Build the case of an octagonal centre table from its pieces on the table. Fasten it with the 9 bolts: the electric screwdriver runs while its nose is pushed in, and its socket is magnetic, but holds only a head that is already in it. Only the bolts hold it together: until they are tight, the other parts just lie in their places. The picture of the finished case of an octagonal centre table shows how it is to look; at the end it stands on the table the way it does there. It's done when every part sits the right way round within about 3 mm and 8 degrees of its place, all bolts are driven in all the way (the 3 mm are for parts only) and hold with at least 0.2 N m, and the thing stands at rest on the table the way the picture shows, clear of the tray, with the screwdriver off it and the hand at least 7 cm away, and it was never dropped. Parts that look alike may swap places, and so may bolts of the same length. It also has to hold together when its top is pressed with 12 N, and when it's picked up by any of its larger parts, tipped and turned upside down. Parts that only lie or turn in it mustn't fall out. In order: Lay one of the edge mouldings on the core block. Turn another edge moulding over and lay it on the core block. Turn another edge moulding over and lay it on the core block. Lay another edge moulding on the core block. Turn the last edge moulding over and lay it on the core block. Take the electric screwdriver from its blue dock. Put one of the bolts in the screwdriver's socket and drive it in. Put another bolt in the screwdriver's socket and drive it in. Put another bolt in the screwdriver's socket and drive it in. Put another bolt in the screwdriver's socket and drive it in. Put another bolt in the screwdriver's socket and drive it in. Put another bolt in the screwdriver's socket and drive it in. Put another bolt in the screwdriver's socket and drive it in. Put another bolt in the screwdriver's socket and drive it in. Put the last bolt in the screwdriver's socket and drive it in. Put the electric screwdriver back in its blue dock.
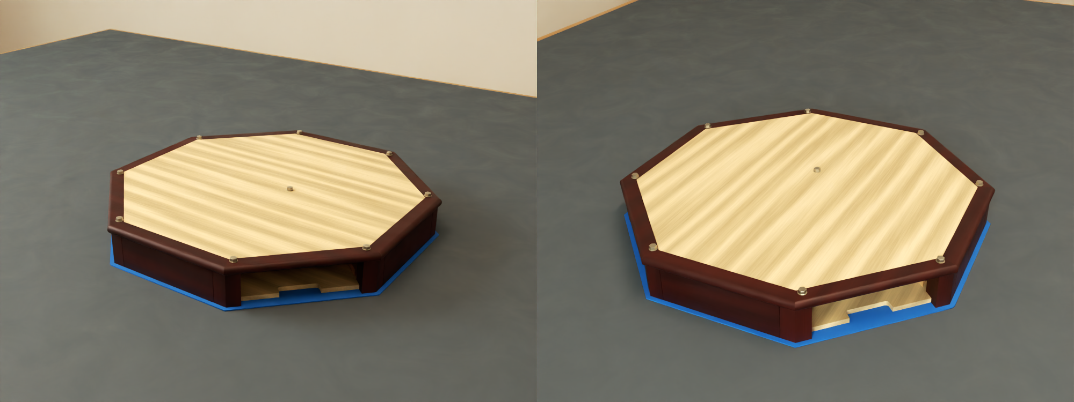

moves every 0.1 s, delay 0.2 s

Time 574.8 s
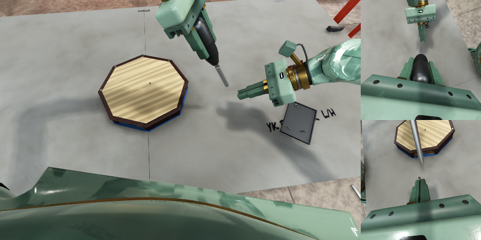C565 R542597316427568509512500599002e628536259 L517561321555583493460520410036e416526313

L500499499500500499500
L500498499
hold
hold
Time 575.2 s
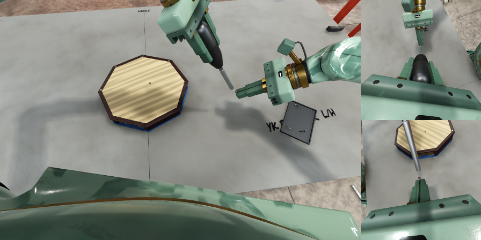C565 R542596316427568509512500599002e628536259 L518561320557582493460520411036e415527313

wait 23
R497498500
R494496501
R493496502
R493496502
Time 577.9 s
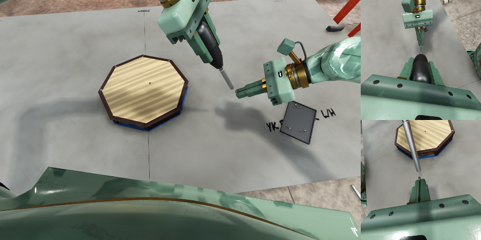C565 R541596316427568509512500599002e628536260 L518561320557582493460520411036e415527313

R496496501
R498497500
R499498500
R499498500
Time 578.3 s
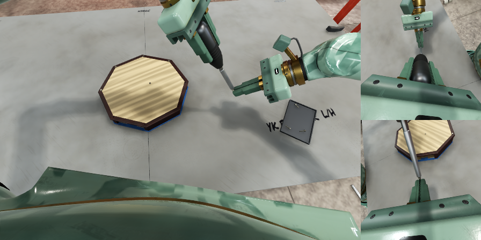C565 R539594317427568509512500599002e627535261 L518561320557582493460520411036e415527313

R499498500
R498497499
R499497499
R500497499
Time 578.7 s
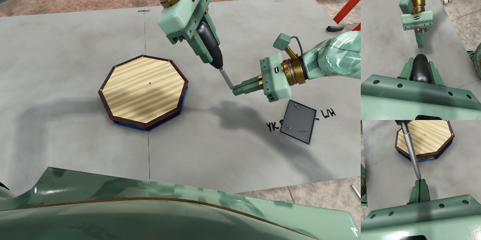C565 R539594317427568509512500599002e627535262 L518561320557582493460520411036e415527313

hold
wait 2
R499499500
hold
hold
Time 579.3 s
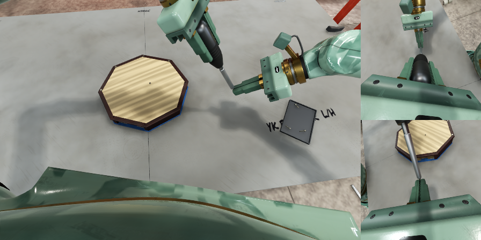C565 R539593317428568509512500599002e627534262 L517561320557582493460520411036e415527313

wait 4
L500500499499499500500
L500499499497497501500
L501499499494491501500
L501499499489484502500
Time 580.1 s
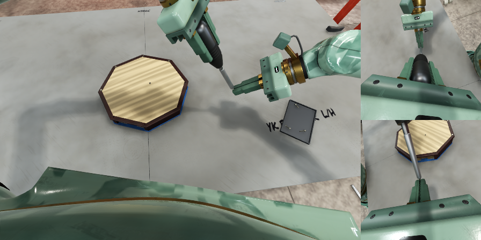C565 R538593317428568509512500599002e627535262 L517561320557582493462519409036e415527313

L500500499484478502500
L500500499482474502500
L500500499481473502500
L500499499481473503500
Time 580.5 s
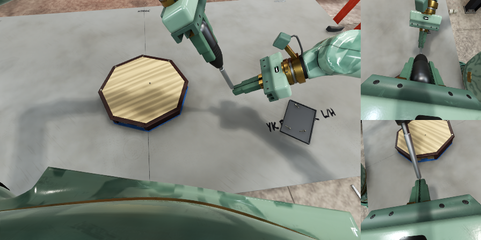C565 R539593317428568509512500599002e627534262 L517561320557582493491498400036e415528313

L500499500480473503500
L500499500480473502500
L500499499481473502500
L500498499481473503500
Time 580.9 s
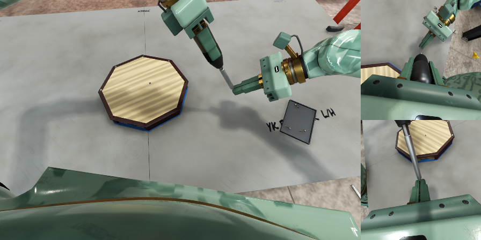C565 R538593317427568509512500599002e627535262 L518561321557582492531470410036e416529313

L500498499485480502500
L499499499495494500500
L499499499504506499500
L500498499508512499500
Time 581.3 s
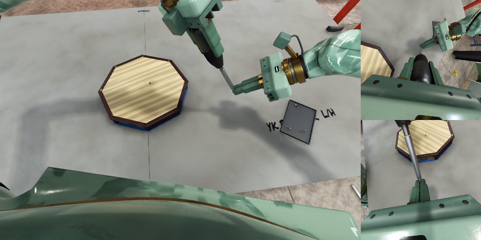C565 R538593317427568509512500599002e627535262 L517561321557582492554456429036e416530313

L500498499507511499500
L500499499504506499500
hold
hold
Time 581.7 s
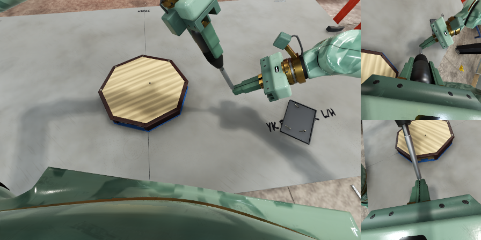C565 R538593317427568509512500599001e627535262 L518561321557582492543462418036e416529313

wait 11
R499499499
hold
hold
R499499500500500500514
R499499500500500500510
hold
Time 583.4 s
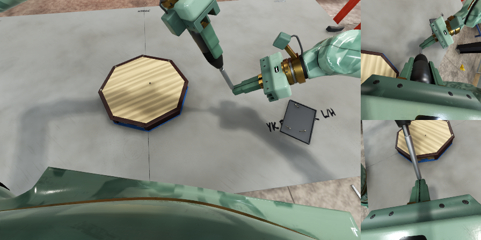C565 R538593317428568509512500599001e627534262 L518561321557582492543462418036e416529313

hold
hold
R501498498
R504496498
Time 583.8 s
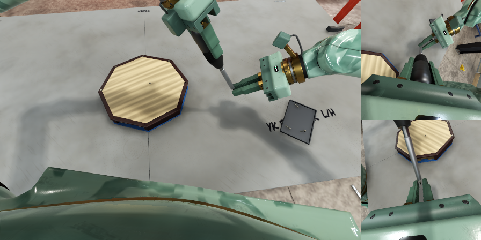C565 R538593317427568509512500599011e627534262 L518561321557582492543462418036e416529313

R510492498501499499500 L499498500
R515491497504496498503 L498498501500500501500
R519494494510490495500 L495499506501500505500
R522500492516483492496 L491500511502500510500
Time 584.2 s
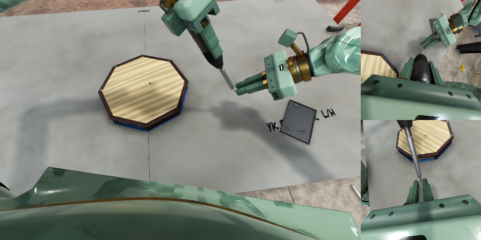C565 R542591317428569509510497599014e629534259 L517561321556582492543462418036e416529313

R524507491522474488500 L487500518503500515500
R526512490525469486500 L484502522503500519500
R527514490525466485500 L483504525503500521500
R528514489524464485500e504500489 L483506525503500521500
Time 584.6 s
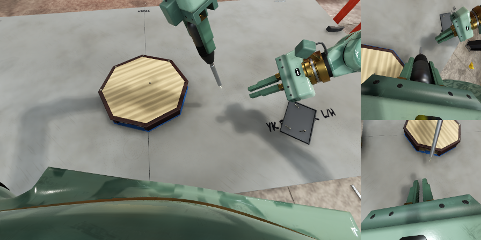C565 R552593313437577508474469591010e631535253 L512562328538592494550475417036e421521313

R528513489523463486500 L483507524504500521500
R527513489522462486500 L485509522504500519500
R527513489520461486500 L489511517503500515500
R527513490518461486500 L493511511502500510500
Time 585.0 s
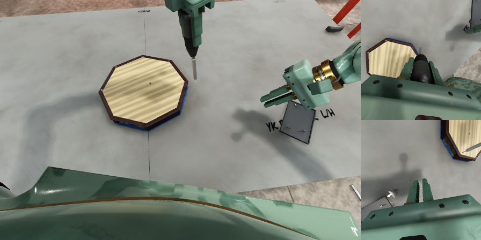C565 R565600309450587506426454548010e633536248 L505567339509600498554494416036e432512313

R526512489516462487500 L496508505
R525512489515462488500 L499504501
R526512489513460488500
R527512489512458487500
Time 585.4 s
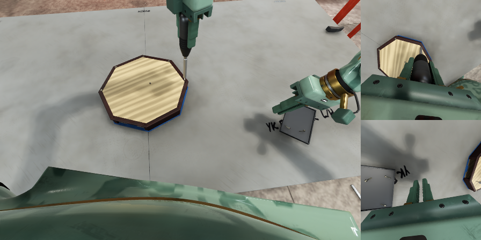C565 R576605305464593505407465488010e635537243 L503571342500600500555500416036e436512314

R528512489510457487500
R527512490509458487500
R526511490507459488500
R525510490505459489500
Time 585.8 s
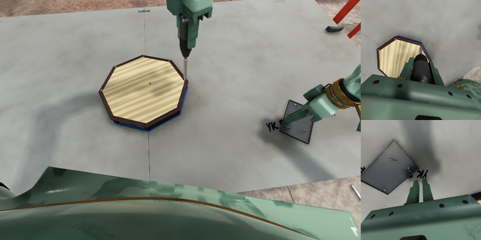C565 R588611301480598503429488430010e636539239 L503571342500600500555500416036e436512314

R525510489503459489500e502498495
R524510490502462489500 Le501498500
R518507493501471492500
R512504495500480495500
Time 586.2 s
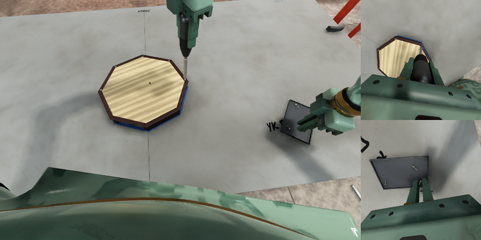C565 R599614296495600501480500402010e636537235 L503570341500600500555500416036e436511313

R506502497
R501500499500498499500
hold
R499499500500500500500
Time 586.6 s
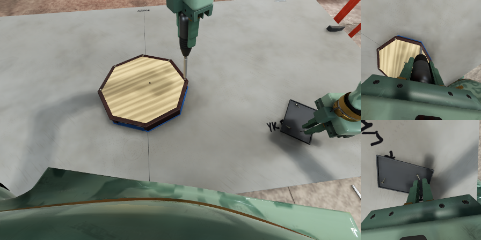C565 R602616295500600500498500400010e636537235 L503570341500600500555500416036e436510313

R500499500
hold
hold
hold
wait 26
